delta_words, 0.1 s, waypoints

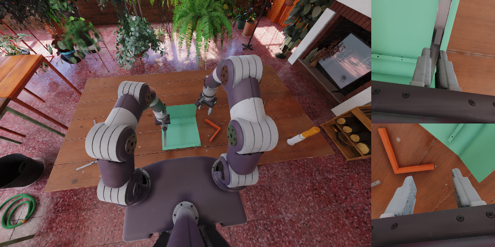R 125 645 473, 0 100 0, -81 -1 59, 60. L -147 770 415, -1 100 0, -100 -1 -10, 13. Base. Camera 1595, 0 87 50, 100 0 0

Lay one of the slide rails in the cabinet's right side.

R right 75 down 8 near 1 ccw 20 L right 73 up 8 away 8 cw 3 tipright 1 close 4 B501501500
